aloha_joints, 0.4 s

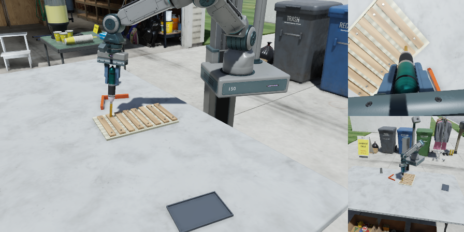R joints 44 53 -57 87 54 60 87, 183 -593 171, 5 -13 -99, -36 -93 10, 30. Torso joints 508. Base. Camera 1304 -560 556, -88 17 -44, 20 98 0
[0.776, 0.932, -1.001, 1.519, 0.942, 1.055, 1.522, 0.27, 0.508, 0.000, 0.000, 0.000]

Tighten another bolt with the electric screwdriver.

[0.734, 0.761, -0.925, 1.854, 1.166, 0.716, 1.212, 0.00, 0.508, 0.000, 0.000, 0.000]
